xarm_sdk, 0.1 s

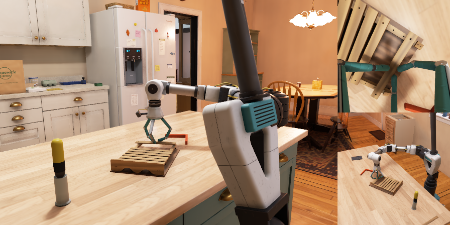R 670 -215 24, 0 0 -100, 51 -86 0, 21, tips 0 -19 167, 13 9 166, -13 9 166. Base. Camera -246 617 446, 69 -70 -20, -71 -70 -1
arm.set_servo_cartesian([670.0, -215.2, 23.5, 179.9, 0.3, 30.7])
arm.set_gripper_position(103)
arm.move_thumb(0.0, -18.7, 167.1)
arm.move_index(13.3, 9.3, 166.4)
arm.move_middle(-13.2, 9.2, 165.7)
base.move(0.0, 0.0, 0.0)

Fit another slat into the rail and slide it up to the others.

arm.set_servo_cartesian([670.1, -215.1, 11.1, 179.8, -0.1, 30.7])
arm.set_gripper_position(31)
arm.move_thumb(0.0, -15.1, 164.8)
arm.move_index(12.1, 7.1, 165.6)
arm.move_middle(-12.3, 7.3, 165.1)
base.move(0.1, 0.1, 0.0)
